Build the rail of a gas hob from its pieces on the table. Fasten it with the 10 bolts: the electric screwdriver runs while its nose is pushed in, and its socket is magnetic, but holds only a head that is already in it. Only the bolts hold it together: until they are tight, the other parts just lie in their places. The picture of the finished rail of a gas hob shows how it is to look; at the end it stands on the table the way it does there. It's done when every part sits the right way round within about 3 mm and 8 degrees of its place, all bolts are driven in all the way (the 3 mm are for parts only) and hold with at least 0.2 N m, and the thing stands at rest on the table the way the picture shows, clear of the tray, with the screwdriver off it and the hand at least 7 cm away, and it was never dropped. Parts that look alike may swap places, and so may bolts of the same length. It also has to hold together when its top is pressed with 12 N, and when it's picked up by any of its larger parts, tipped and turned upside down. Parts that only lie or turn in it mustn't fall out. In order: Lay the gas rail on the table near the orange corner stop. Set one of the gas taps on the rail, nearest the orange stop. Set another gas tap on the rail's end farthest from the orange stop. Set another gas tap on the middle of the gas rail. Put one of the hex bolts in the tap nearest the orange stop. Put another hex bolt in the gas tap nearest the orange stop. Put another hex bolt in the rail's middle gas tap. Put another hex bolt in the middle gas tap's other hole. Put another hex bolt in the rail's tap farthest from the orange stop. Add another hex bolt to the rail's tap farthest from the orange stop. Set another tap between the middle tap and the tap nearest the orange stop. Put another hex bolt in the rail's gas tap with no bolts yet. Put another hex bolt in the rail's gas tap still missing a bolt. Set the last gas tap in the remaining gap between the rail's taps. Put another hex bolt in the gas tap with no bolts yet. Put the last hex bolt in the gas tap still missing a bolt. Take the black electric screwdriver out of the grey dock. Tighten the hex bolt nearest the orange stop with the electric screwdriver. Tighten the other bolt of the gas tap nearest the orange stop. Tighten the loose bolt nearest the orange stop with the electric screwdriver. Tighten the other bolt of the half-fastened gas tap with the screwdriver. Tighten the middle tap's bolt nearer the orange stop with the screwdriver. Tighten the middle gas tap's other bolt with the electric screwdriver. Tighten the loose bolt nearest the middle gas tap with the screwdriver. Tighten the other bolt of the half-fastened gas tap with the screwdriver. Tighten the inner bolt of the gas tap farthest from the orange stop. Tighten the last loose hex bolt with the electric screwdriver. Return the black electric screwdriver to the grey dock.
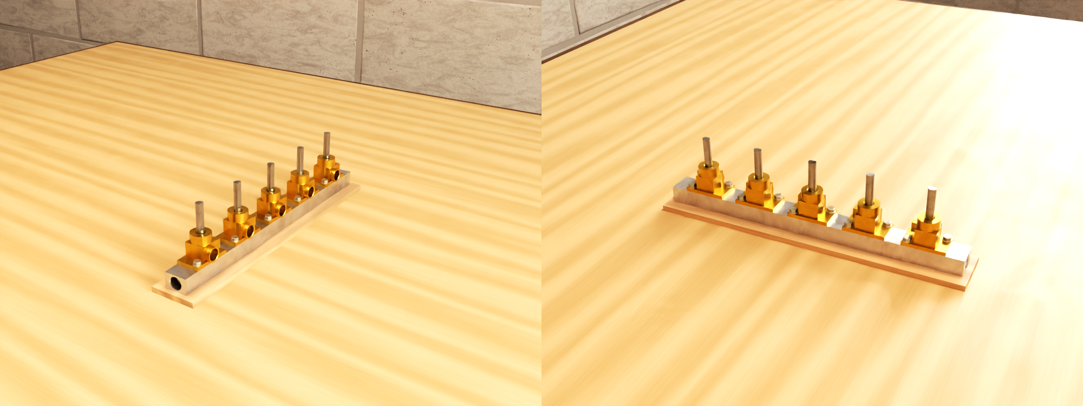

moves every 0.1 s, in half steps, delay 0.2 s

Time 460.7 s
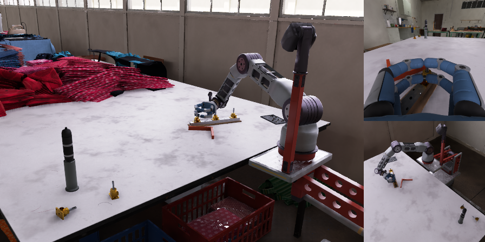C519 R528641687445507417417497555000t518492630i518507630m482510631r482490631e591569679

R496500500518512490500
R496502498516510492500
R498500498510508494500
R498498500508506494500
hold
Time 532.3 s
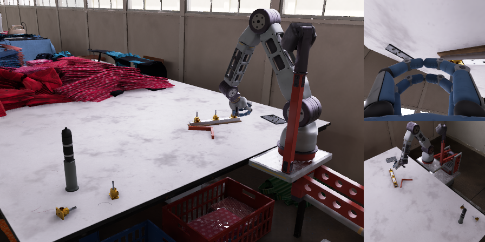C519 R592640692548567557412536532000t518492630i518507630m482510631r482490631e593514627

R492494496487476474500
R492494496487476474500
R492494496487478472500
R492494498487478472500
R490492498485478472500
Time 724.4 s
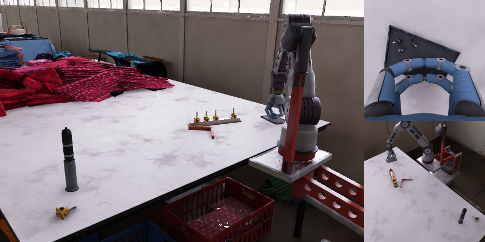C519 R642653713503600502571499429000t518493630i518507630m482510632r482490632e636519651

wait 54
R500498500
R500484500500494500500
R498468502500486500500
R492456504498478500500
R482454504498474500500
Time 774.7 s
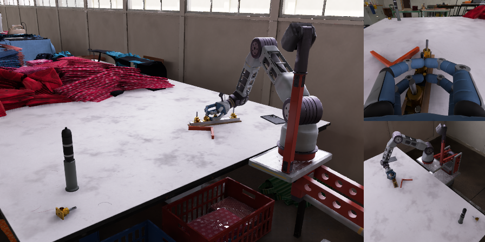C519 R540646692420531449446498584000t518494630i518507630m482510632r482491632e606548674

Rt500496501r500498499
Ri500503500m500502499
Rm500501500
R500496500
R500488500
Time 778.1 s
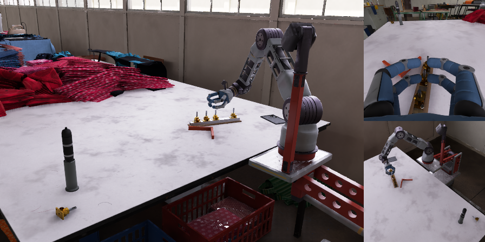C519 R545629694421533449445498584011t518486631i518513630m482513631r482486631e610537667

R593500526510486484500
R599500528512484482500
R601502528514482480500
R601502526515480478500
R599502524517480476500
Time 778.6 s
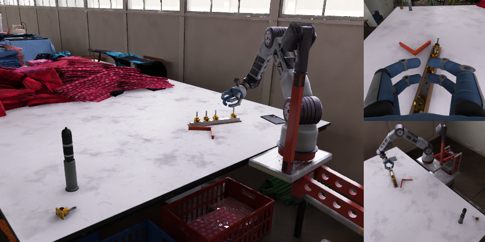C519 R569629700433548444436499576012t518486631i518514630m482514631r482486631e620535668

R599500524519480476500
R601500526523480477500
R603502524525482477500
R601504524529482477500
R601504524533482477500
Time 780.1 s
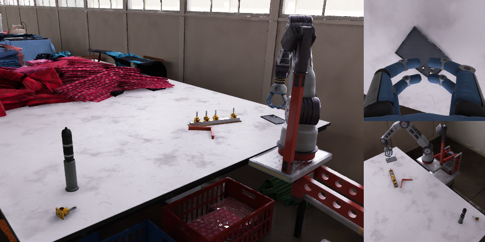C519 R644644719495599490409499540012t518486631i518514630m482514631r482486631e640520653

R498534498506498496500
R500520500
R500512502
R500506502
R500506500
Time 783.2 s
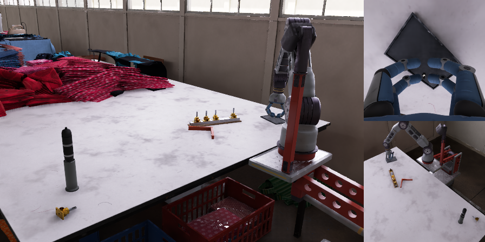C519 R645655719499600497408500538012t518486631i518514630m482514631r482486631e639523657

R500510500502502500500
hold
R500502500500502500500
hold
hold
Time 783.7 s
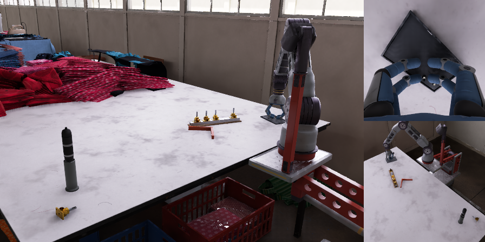C519 R645657719499600497408500539012t518486631i518514630m482514631r482486631e639524658

hold
hold
hold
hold
hold
R502500500
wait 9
Rt500501500m500499500r500501500
Rt500504500i500496500m500496500r500504500
Rt500505500i500495500m500495500r500505500
Rt500505500m500495500r500505500
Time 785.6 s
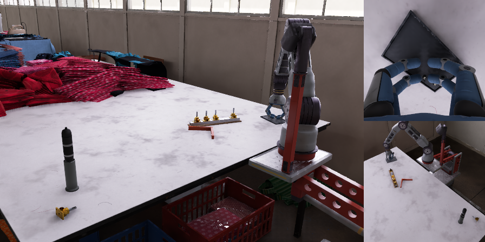C519 R645657719499600497408500540011t518486631i518514630m482514631r482486631e639524658

Rt500504500i500495500m500495500r500505500
Rt500504500i500495500m500495500r500505500
Rt500504500i500495500m500499499r500501499
R500496500t500500499i500499499m500496497r500504497
R500490500
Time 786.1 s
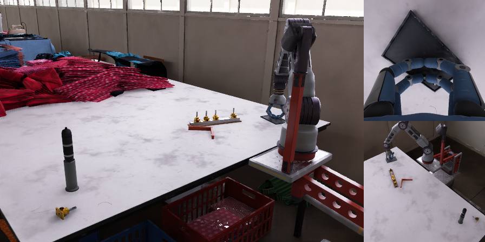C519 R645657719499600497408500540000t518493631i518507631m482510632r482490632e639524658

R500482500
R500478500
R500482500
hold
R500498500
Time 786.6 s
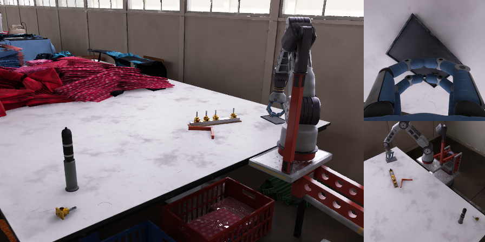C519 R645653719499600497408500540000t518493630i518507630m482510631r482490632e639523656

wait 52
R500496500500498500500
R502480500500494496500
R502464498500488494500
R496452494500482490500
R486450490500478488500
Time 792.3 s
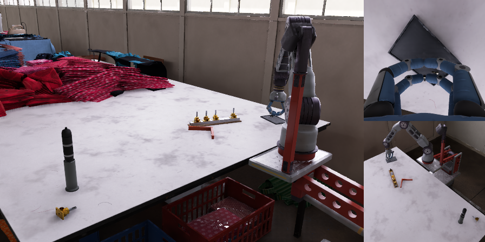C519 R645651719500600497408501538000t518492630i518507630m482510631r482490632e639521654

R468458485498474486500
R453472479496470484500
R447484477496468482500
R447490477496468482500
R449494479494468484500
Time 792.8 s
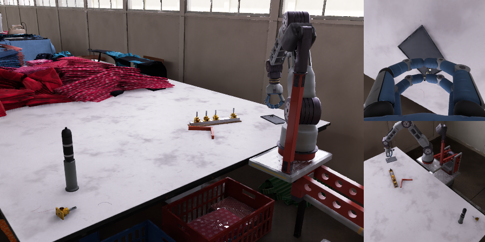C519 R639640716512599497402513517000t518492630i518507630m482510631r482490632e632515647

R451494479494468484500
R454494481492468482500
R454494483492468482500
R456494485492468484500
R458494485492468484500
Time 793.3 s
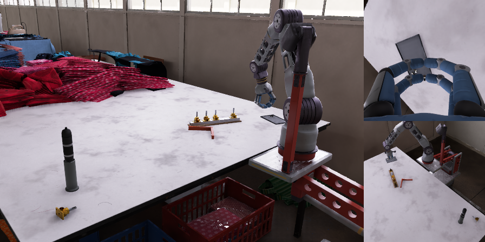C519 R626637711529596498405528487000t518492630i518507630m482510631r482490632e622514643

R458494485490468482500
R458494485490470482500
R458492487490470484500
R458492487490470484500
R458492487490470482500
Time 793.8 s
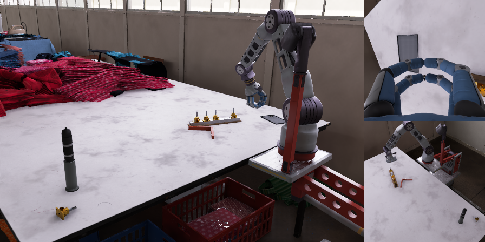C519 R615635707544590501419540457000t518492630i518507630m482510631r482490632e612515641

R458492489490470482500
R456492489490470482500
R456492489490470482500
R456492489488470480500
R456492489488470480500
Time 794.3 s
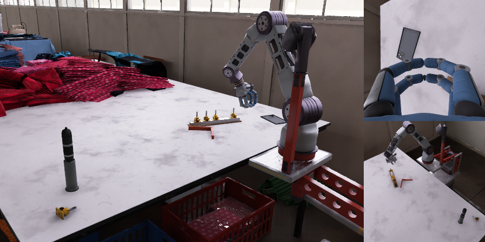C519 R604633704557582507442546433000t518492630i518507630m482510631r482490632e603516640

R454494489490472480500
R454492489490472480500
R454492489488472480500
R452492489488472480500
R450492489489472478500
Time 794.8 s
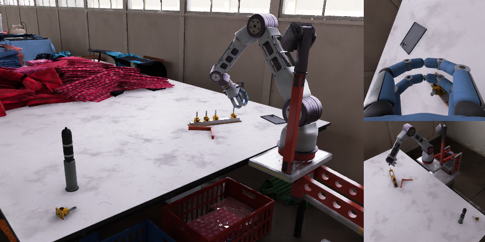C519 R592630701568572516471546416000t518492630i518507630m482510631r482490632e592520638

R448492487489474476500
R446492489489474476500
R444494489489474476500
R444492487489476476500
R442492485487476474500
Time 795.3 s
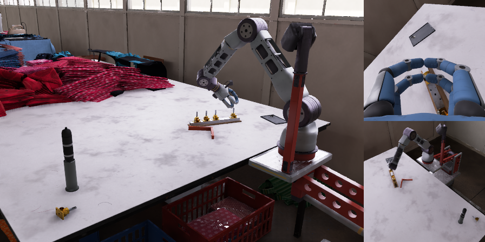C519 R578627699576559527502539408000t518492630i518507630m482510631r482490632e581525636

R440492485487476474500
R436494484489478474500
R432494482489478472500
R428494482489478470500
R423494480489480470500
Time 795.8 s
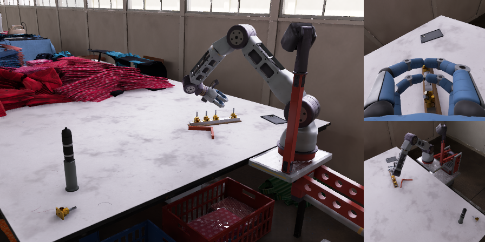C519 R562625695581544539530525408000t518492630i518507630m482510631r482490632e568532632

R419502478489482470500
R421524480491484470500
R432546482491486472500
R458558489494492482500
R484560496498496492500
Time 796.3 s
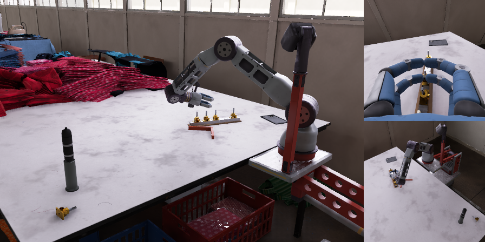C519 R541625690583526550550505414000t518492630i518507630m482510631r482490632e553546627

R500548500
R502534500
R502520500
R500512502
R500506500
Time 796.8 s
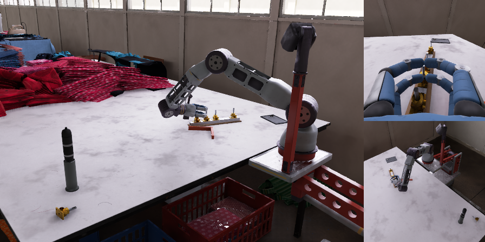C519 R535638689583520552554498416000t518492630i518507630m482510631r482490632e545559628

R500506500
hold
hold
hold
hold
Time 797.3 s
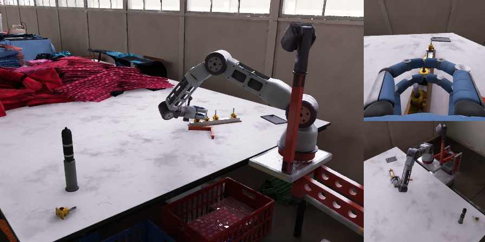C519 R535640689583521552554498416000t518492630i518507630m482510631r482490632e545560628

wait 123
R502502500
R502504498
R502506496
R500508496
R500508498
R500506498
R500504498
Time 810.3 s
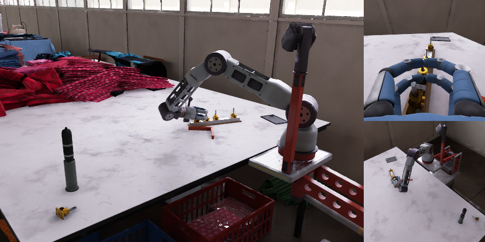C519 R536642688583520552554498416000t518492630i518507630m482510631r482490632e544561628

R500504500
R500504500
hold
hold
hold
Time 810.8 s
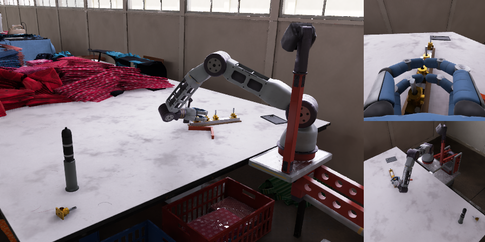C519 R536643688583521552554498416000t518492630i518507630m482510631r482490632e544562628

hold
hold
hold
hold
hold
hold
hold
hold
hold
R500502502
R500502502498500498500
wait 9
R500502500
R500506500
hold
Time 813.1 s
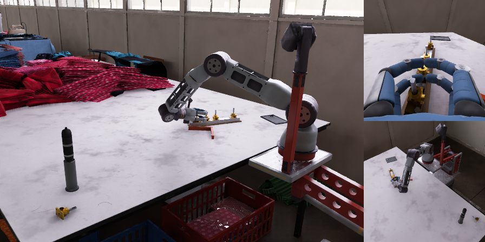C519 R536643688583520552554497416000t518492630i518507630m482510631r482490632e544562628

hold
hold
hold
hold
hold
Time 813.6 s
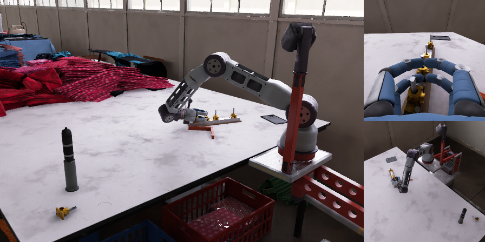C519 R536644688583520552554497416000t518492630i518507630m482510631r482490632e544563628

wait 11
R500502500
R502504500
R502506500
R502506500
R502506500502500502500
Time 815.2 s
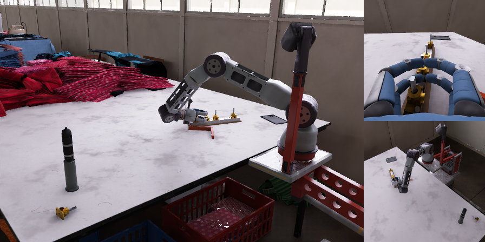C519 R536644688583520552554497416000t518493630i518507630m482510631r482490631e543563628

hold
R500502500t500499500m500498499r500503499
Rt500498500i500503500m500500499r500500499
Rt500496500i500504500m500502499r500498499
Ri500504501
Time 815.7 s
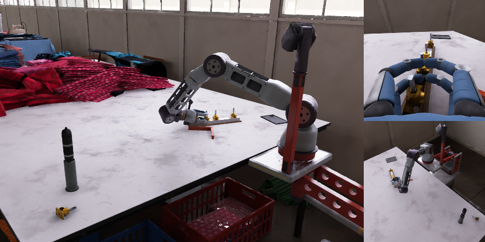C519 R536646688583521552554498416000t518493630i518507630m482509631r482490631e543563628

Rm500502500
hold
R500492500
R500482500
R500470500
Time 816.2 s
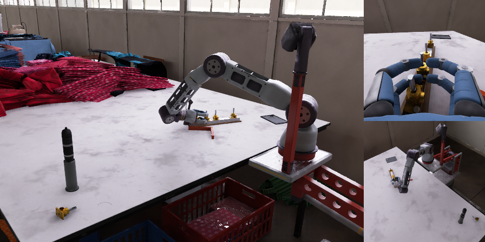C519 R536646688583521552554498416006t518489630i518511631m482511630r482489630e543563628

R500460500
R502450500
R502448500
R500452500
R498460500
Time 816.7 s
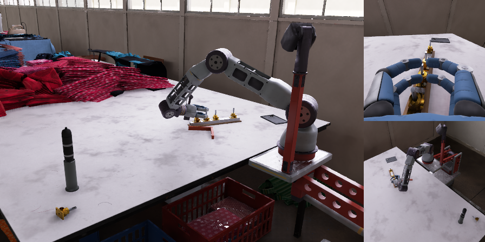C519 R536637688583521552554498416006t518489630i518511631m482511630r482489630e546557627

R498476500
R500492500
hold
hold
hold
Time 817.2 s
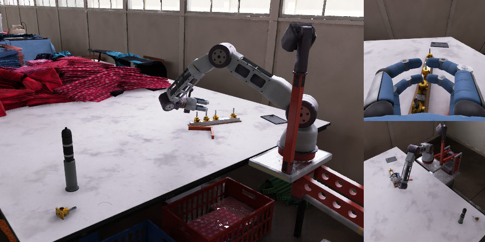C519 R536629688583521552554498416006t518489630i518511631m482511630r482489630e548552626

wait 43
R500492500
R500478500
R500468500
R500464500
R500472500
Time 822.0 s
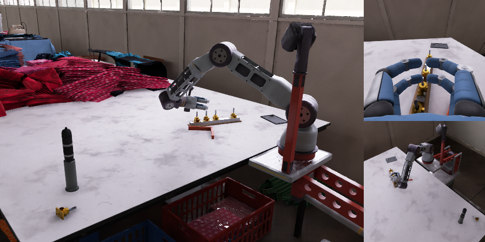C519 R536626688583521552554498416006t518489630i518511631m482511630r482489630e549550626

R500486500
hold
hold
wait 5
B500503500
B500510500
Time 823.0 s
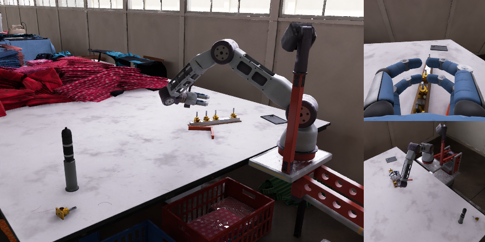C519 R536621688583521552554498416006t518489630i518511631m482511630r482489630e551547625

B500521500
B500533500
B500543500
B501551500
B501558499
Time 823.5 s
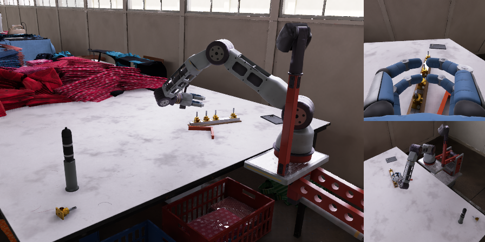C519 R528621681583521552554498416006t518489630i518511631m482511630r482489630e545547620

B500563499
B500566500
B501567500
B501566500
B500564499
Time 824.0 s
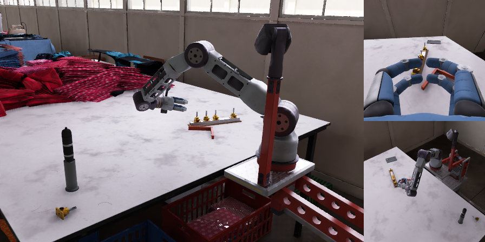C519 R504621660583521552554498416006t518489630i518511631m482511630r482489630e521547599

B500559499
B500553500
B500544500
B501535500
B500525500
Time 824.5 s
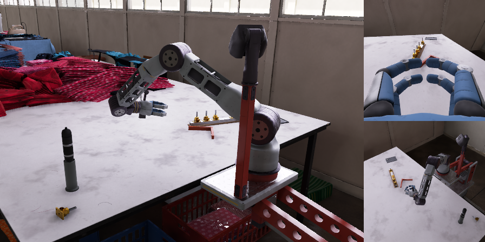C519 R480621639583520552554498416006t518489630i518511631m482512630r482489630e497547578

B499514500
hold
hold
hold
hold
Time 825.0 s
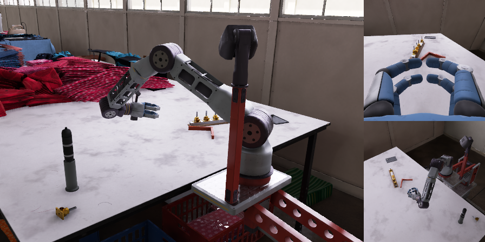C519 R473621633583521552554498416006t518489630i518511631m482512630r482489630e488547570

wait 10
Rt500499501i500501501m500501501r500499501
Rt500490509i500511509m500510509r500490509
Rt500471517i500531518m500531518r500469518
Rt500452516i500550516m500550516r500450516
Rt500451508i500548508m500548508r500452508
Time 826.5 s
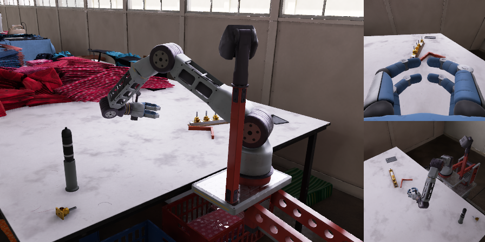C519 R473621633583521552554498416017t518483635i518516636m482516635r482484635e488547570

Rt500466500
Rt500482498i500519497m500518497r500481497
Rm500509498r500491498
hold
hold
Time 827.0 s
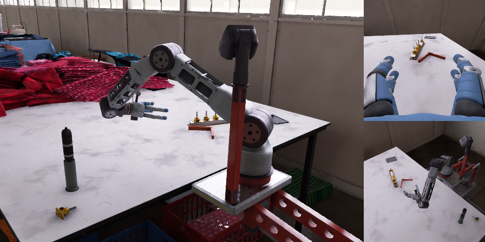C519 R473621633583521552554498416126t518427647i518571648m482570647r482429647e488547570

hold
hold
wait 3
R500494500t500503500i500498500m500498500r500502500
R500476500502500504500t500506500i500494500m500494500r500506500
R500456500504502508500t500509500i500491500m500491500r500509500
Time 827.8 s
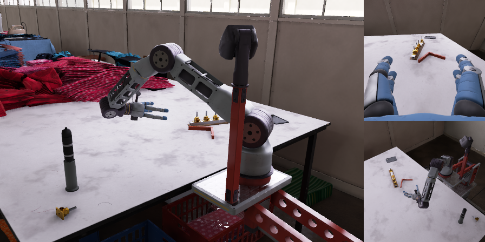C519 R473621633583521552554498416126t518426647i518574647m482574647r482427647e488547570

R500436500508504512500t500510500i500490500m500490500r500510500
R498422500510504514500t500509499i500490499m500490499r500511499
R496406496512504518500t500507499i500490499m500489499r500511499
R488404482515506522500t500506500i500490500m500489500r500511500
R477422453515508526500t500506500i500490500m500489500r500511500
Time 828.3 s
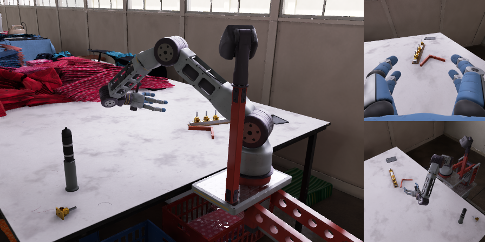C519 R473608633582524552552507415107t518438647i518562647m482562647r482439647e493539568

R464452425517510526500t500506500i500489500m500489500r500511500
R460476407519510528500t500507500i500488500m500488500r500512500
R458492401519512530500t500508500i500488500m500488500r500512500
R458494399519514532500t500509500i500488500m500488500r500512500
R456496401519516534500t500509500i500488500m500488500r500512500
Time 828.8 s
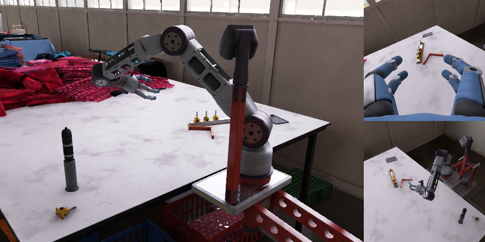C519 R466591619579536550541531414082t518448647i518546647m482545646r482455646e498529558

R458494401519518536500t500509500i500488500m500488500r500512500
R458494401519520536500t500509500i500488500m500489500r500510500
R458492401519522536500t500509500i500495500m500495500r500505500
R458492401519524536500t500510500i500495500m500496500r500504500
R460490399519524538500t500511500
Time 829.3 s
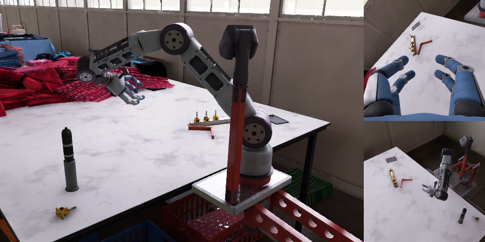C519 R454590592572551548515556418051t518462647i518529647m482528647r482472646e498527546

R462492399519526538500t500504499i500492498m500493498r500507498
R462492399517530538500t500511497i500481494m500481494r500519494
R462494401517532538500t500517494i500472489m500472489r500527489
R462492399517532538500t500515495i500481492m500480492r500519492
R464492399515532538500t500496503i500514505m500514505r500486505
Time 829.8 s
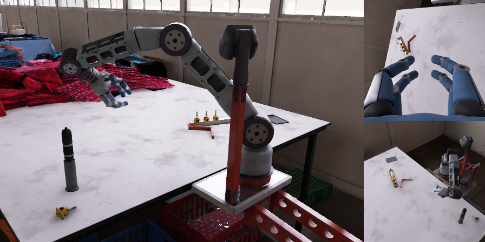C519 R443588564562566542475568431029t518474646i518519645m482519645r482481645e497526535

R466492399513534538500
R466492401513538536500t500490504
R466494401511538536500i500509502r500492502
R466496401509538536500
R468496399509538534500
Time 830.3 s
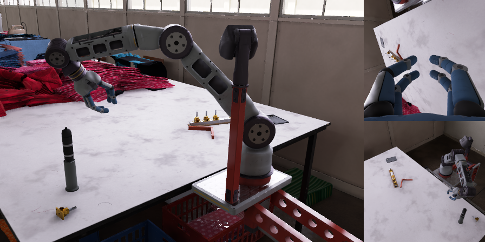C519 R433586537549580536434560455027t518477647i518521646m482521646r482479646e496528525

R468498399507540532500m500501500
R467496397505540532500
R468498399505540530500
R467500397503538528500
R469500397501538528500
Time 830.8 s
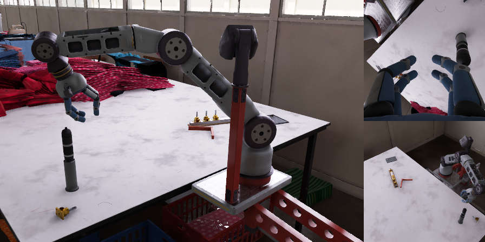C519 R424585509533590528408538488031t518476646i518524647m482524647r482476647e495531514

R470506399499538526500
R472522407499536524500
R480556430499536522500
R491584458497534522500
R502600484496532520500
